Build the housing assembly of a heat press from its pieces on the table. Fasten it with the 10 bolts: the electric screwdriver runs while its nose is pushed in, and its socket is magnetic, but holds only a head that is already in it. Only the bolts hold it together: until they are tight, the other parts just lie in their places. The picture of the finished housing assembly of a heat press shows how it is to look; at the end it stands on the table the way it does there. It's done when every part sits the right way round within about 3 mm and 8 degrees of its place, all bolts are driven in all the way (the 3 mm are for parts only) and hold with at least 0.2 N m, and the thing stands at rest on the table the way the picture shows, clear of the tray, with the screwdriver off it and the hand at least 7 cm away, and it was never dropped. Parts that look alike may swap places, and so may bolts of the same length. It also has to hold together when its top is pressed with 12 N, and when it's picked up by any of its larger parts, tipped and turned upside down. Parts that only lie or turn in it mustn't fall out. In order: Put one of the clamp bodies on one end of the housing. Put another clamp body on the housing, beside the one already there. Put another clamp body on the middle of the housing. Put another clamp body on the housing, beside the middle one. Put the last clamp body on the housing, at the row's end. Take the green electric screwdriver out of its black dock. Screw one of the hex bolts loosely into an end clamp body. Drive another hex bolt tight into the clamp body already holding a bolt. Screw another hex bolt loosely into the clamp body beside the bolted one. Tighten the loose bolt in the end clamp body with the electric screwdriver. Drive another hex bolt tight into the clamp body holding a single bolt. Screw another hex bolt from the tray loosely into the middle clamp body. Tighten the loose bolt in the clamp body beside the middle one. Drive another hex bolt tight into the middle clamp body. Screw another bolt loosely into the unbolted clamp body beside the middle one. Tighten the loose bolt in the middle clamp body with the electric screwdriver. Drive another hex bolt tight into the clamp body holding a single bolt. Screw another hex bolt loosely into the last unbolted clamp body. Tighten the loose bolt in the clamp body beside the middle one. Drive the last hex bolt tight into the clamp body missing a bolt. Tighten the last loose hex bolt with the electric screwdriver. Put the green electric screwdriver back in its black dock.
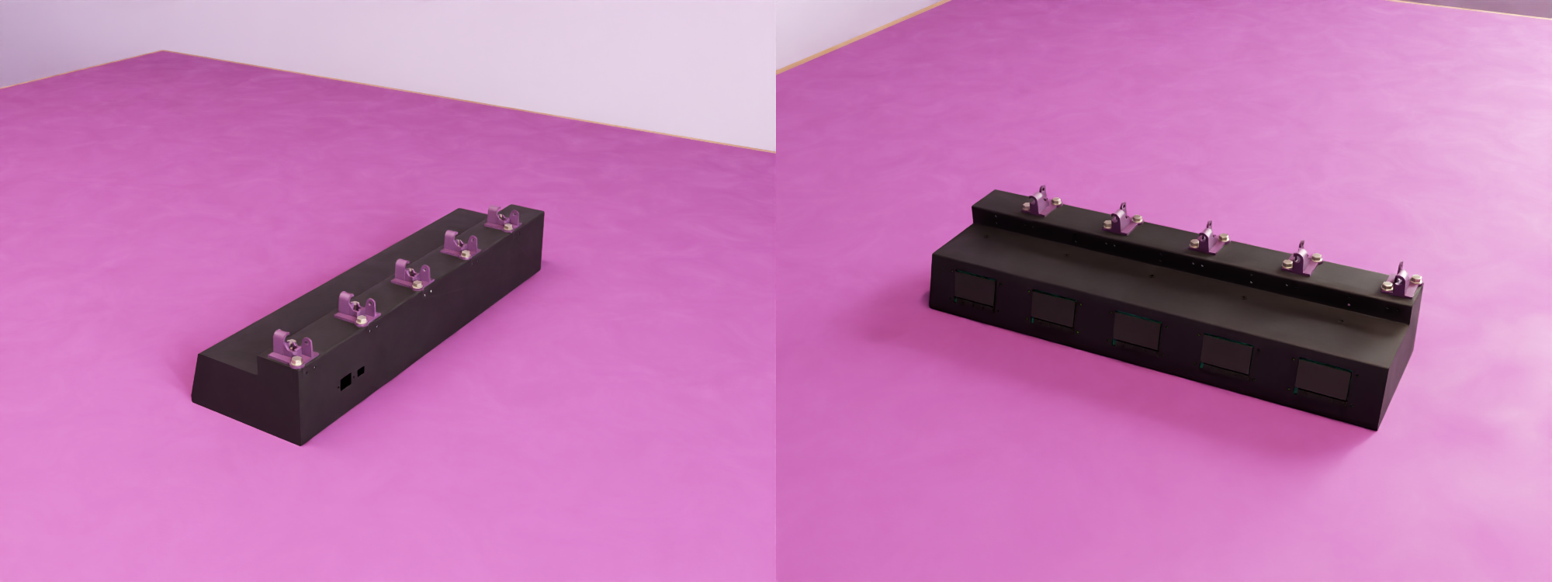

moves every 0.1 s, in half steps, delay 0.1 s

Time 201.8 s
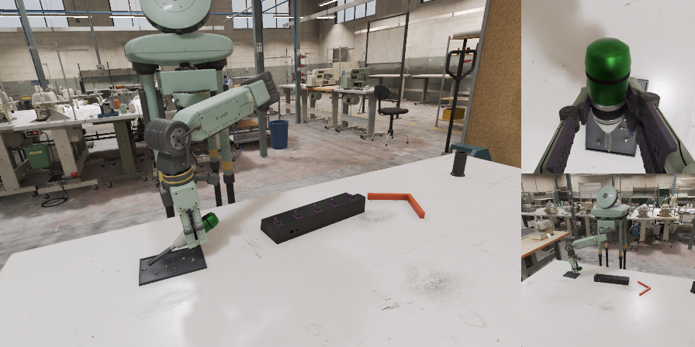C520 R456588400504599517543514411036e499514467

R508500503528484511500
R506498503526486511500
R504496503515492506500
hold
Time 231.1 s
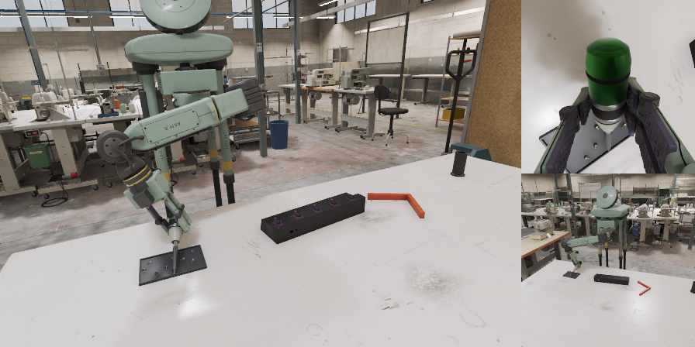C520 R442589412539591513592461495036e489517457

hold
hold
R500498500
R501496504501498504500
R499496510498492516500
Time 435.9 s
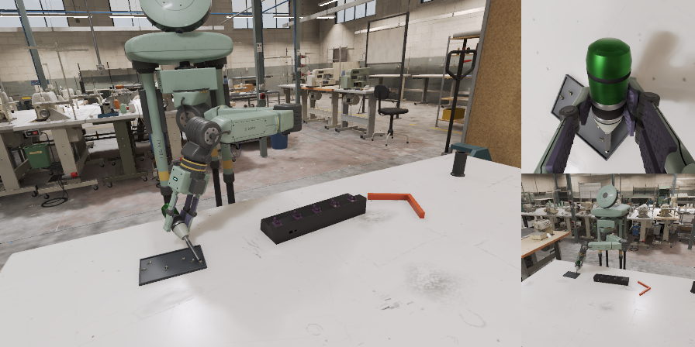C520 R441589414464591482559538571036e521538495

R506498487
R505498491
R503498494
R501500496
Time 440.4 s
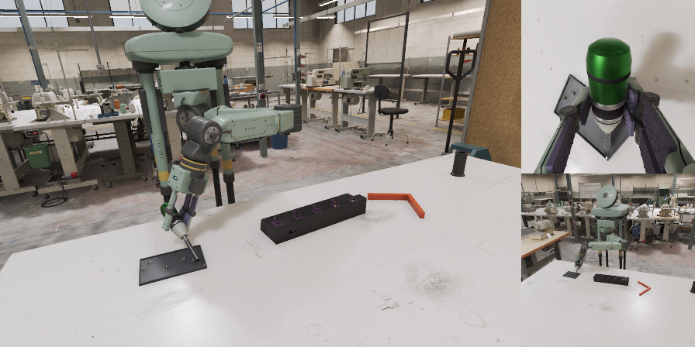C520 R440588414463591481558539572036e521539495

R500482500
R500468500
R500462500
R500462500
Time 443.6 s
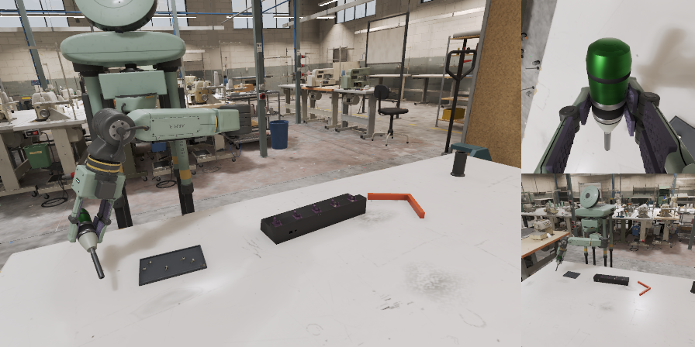C520 R396578388462591481558539571036e478534468

B507456499
B506456499
B507455499
B507455499
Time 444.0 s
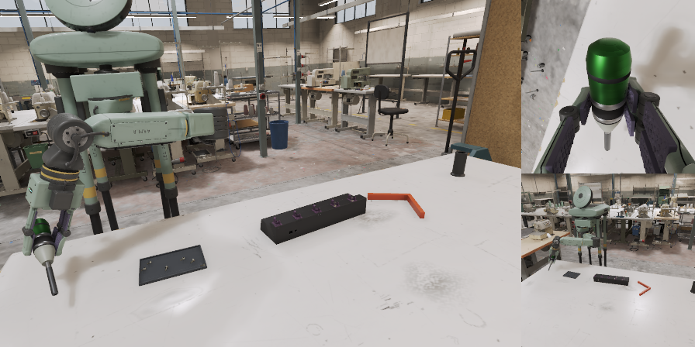C520 R379578378462591481558539571036e461534458

B507455499
B507455500
B507456500
B506457499
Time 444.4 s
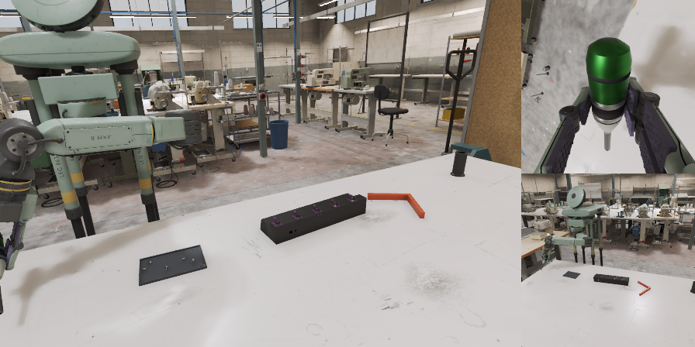C520 R362578367462591481559539571036e443534447

B506458499
B506459499
B507459500
B506461500
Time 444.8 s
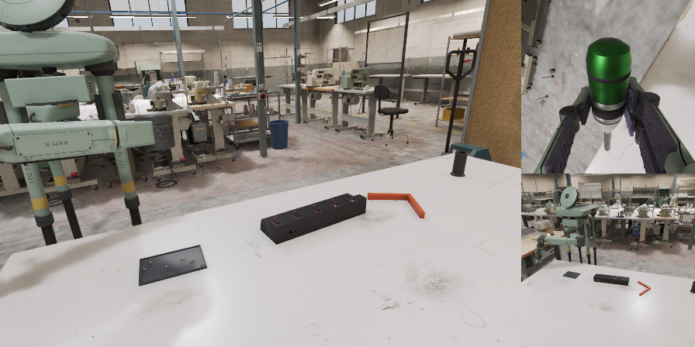C520 R345578358462591481559539571036e427534437

B506462499
B505465499
B505467500
B505468500
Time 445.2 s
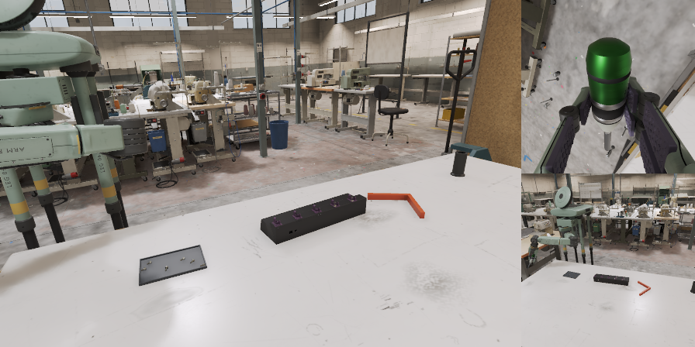C520 R330578349462591481559539571036e412534428

B505470499
B504473499
B504475500
B504477500
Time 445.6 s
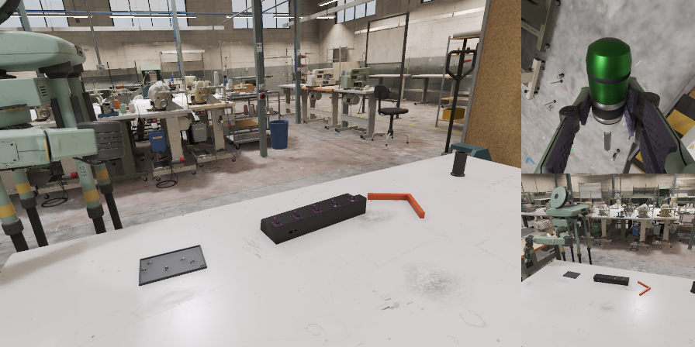C520 R319578342462591482559539571036e401534421

B503480500
B502483500
B502486500
B502489499
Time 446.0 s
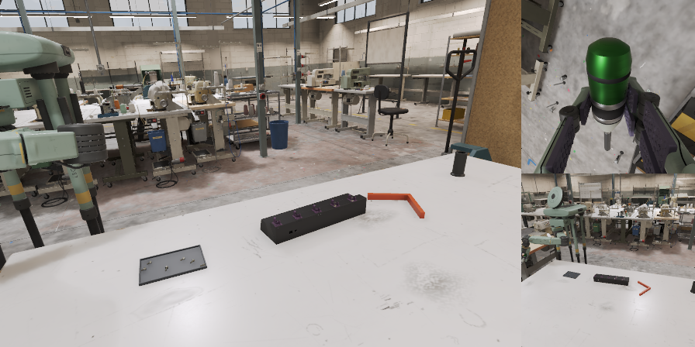C520 R311578337462591481559539571036e393534417

B501492499
B501494500
hold
hold
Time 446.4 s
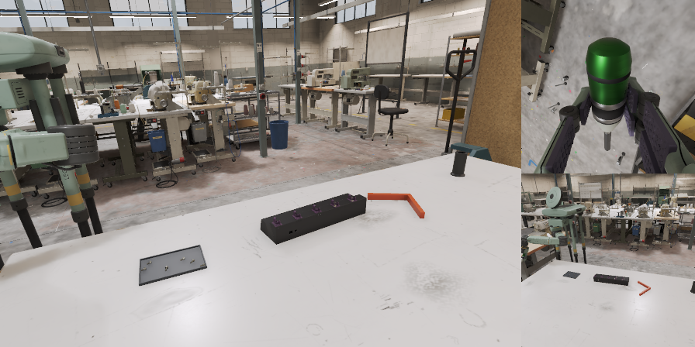C520 R307578335462591481559539571036e389534414

hold
hold
hold
hold
hold
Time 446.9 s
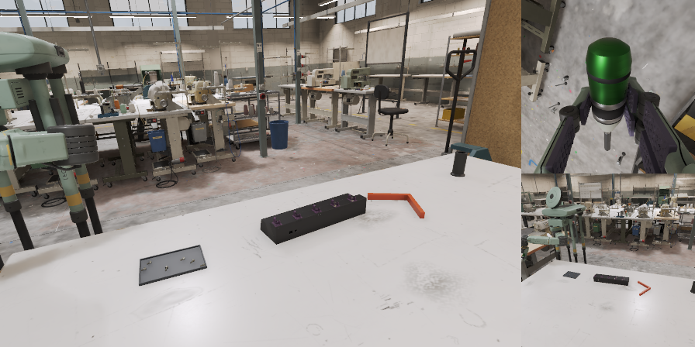C520 R307578335462591481559539571036e389534414

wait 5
R504498498
R523498489
R544500480504496498500
R566506478517482490500
R582512475530468482500
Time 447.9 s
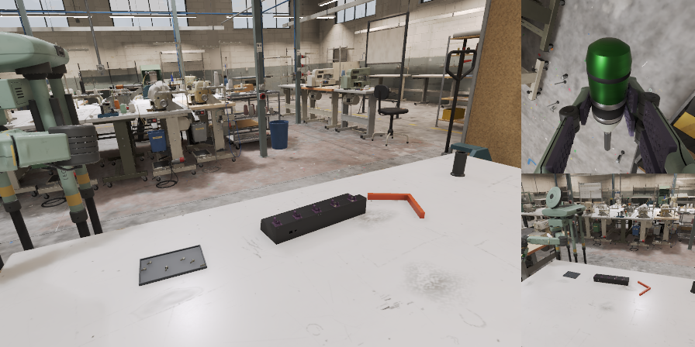C520 R312578333463591482558538572036e389534415

R589520474532462480500
R594524478527460478500
R597522484525458479500
R595518490524458479500
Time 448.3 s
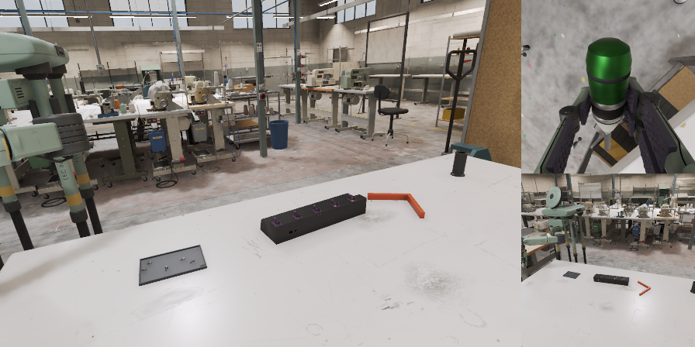C520 R331583327479598496539512591036e387526410

R596518496521458477500
R597518500519456477500
R595518502518456480500
R598516506515454478500
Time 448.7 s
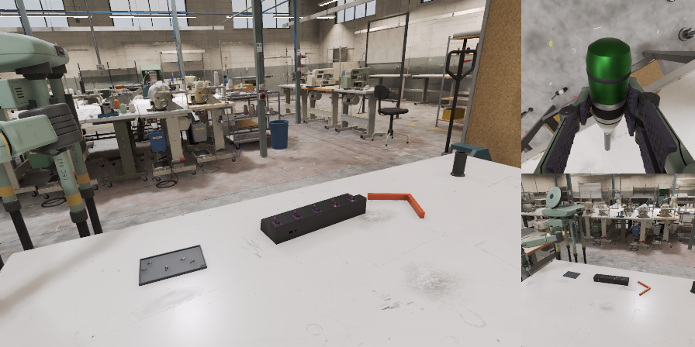C520 R353588326494599509508492599036e384522407

R600514511515452476500
R597512518513452476500
R598512522511450476500
R594508526509448475500
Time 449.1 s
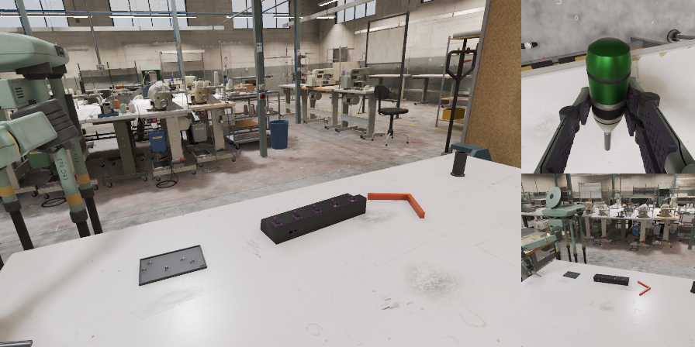C520 R375592329505598520470482594036e383520405

R595506530507446475500
R597502534507446473500
R593500536506444471500
R590498539504440469500
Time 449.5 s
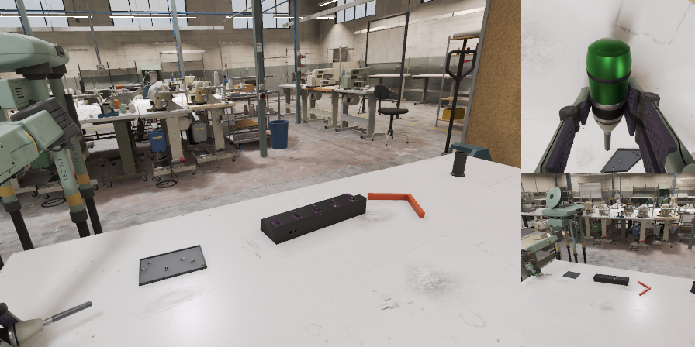C520 R396594335512595530432486572036e383520406

R586494545502440469500
R585490548500438468500
R581488550500434466500
R580486554499432464500
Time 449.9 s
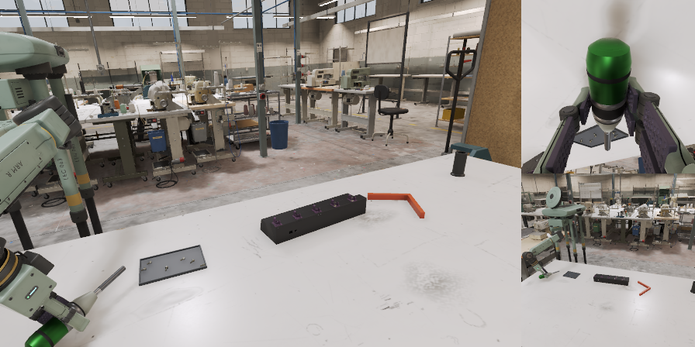C520 R416593345517590539405504532036e384520407

R574482555497432462500
R572480557497430460500
R566480558497432460500
R560480557495432460500
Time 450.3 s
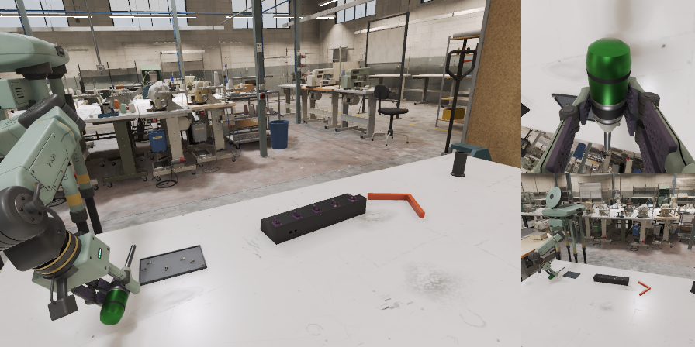C520 R432590358519586548407532480036e385519409

R553478552495432458500
R551474550495432458500
R544476547495434458500
R541478551494432456500
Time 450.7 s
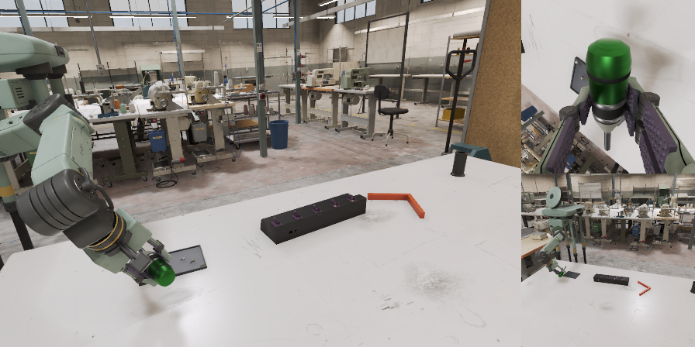C520 R445585369518582554443554438036e386520411

R539480550494432454500
R534478546492436457500
R530478545492436457500
R528478545494434454500
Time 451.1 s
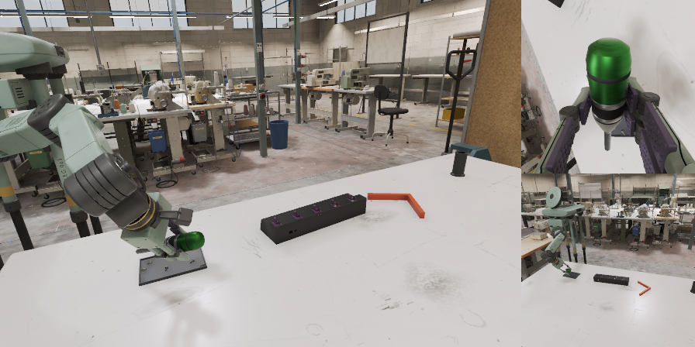C520 R453581380515579559501559420036e387520413

R525480539494434454500
R521480536494436454500
R519480536496436454500
R519480536496436454500
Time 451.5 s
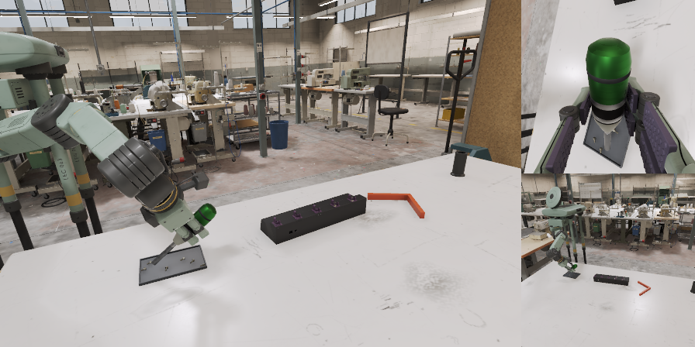C520 R459577390512578562559545433036e387520415

R516484534496434452500
R512486533496438452500
R512486533497446458500
R514488532498458468500
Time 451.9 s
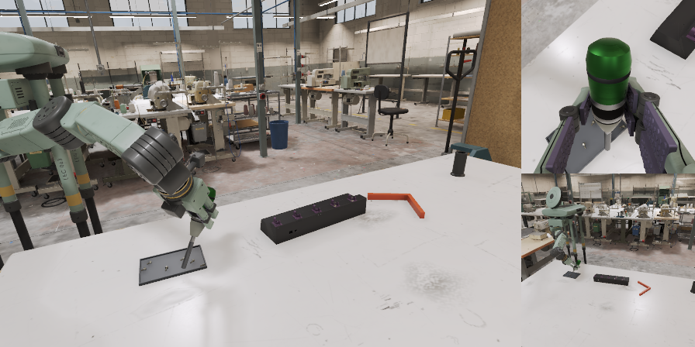C520 R462574397509576565595514471036e388521415

R512498529500474482500
R507506523
R504504512
hold
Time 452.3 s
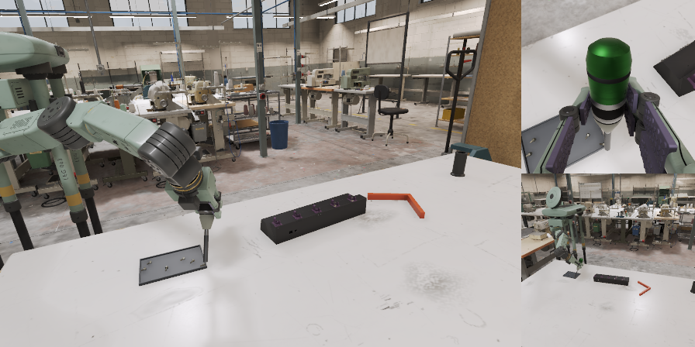C520 R465573403506575566600500491036e389522417

R500498498
hold
hold
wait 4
R500498500500500498500
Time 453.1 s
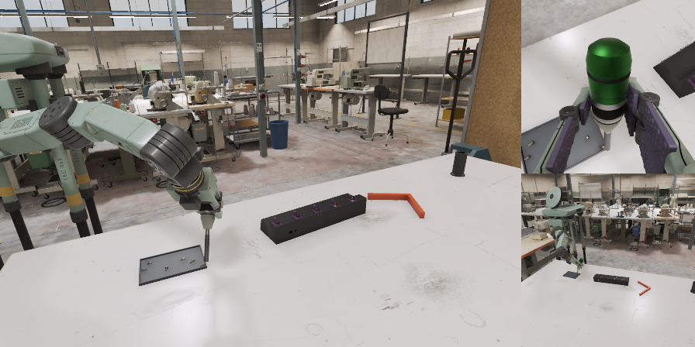C520 R465574404507575566600500490036e389522418

hold
hold
hold
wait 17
R502496498494506503500
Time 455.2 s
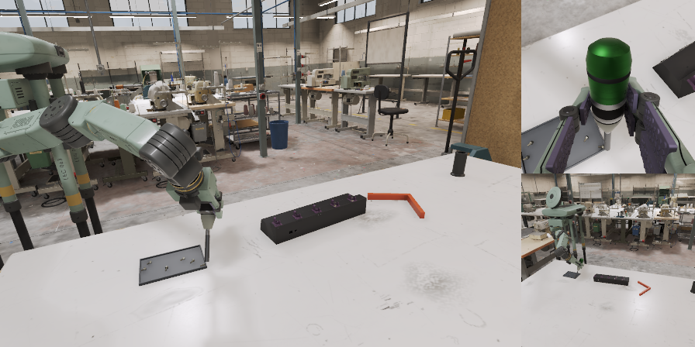C520 R465574404507575565600499490036e389521418

R510490497487516506500
R516486496479526507500
R515492492473536508500
R515498490470544506500
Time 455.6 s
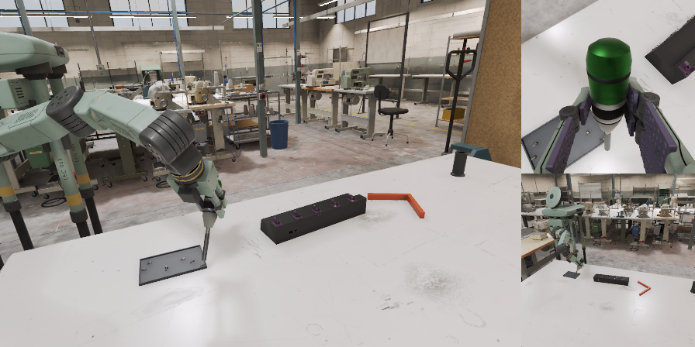C520 R468572403513583555597501475036e390516425

R515500490470550504500e504468592
R517500488474550501500
R520500485479552497500
R522498483483556492500
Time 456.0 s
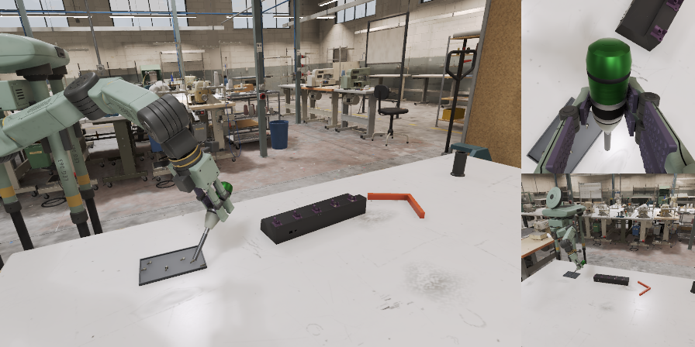C520 R471573400527592529581495441036e390509443

R522498483487556490500
R524498479494558485500e500508561
R525498475501560480500e505522552
R527496472511558474500
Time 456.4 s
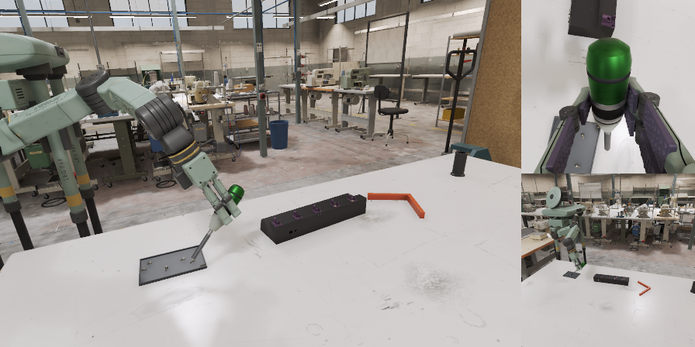C520 R476573396544590508548484414036e389508457

R526492470522556471500
R523494473527546472500
R518506480524532479500
R511512489516518486500
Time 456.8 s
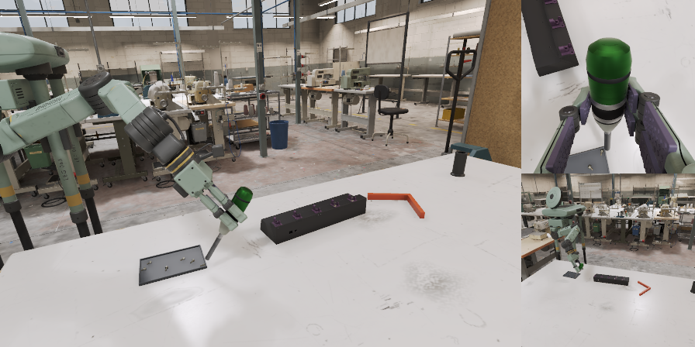C520 R482572390562578501510494401036e389509460

R503508496
hold
R500498500500500500500
hold
hold
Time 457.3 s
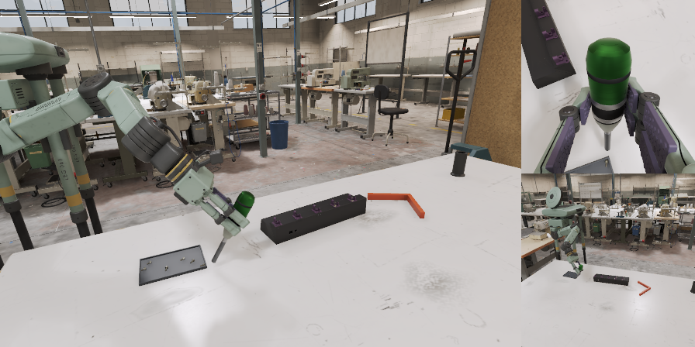C520 R483574389565576502504499400036e390509459

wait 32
R494500499500502500500
R486504498500504500500e502506514
R484506498500504500500
R488508500500504500500e504516516
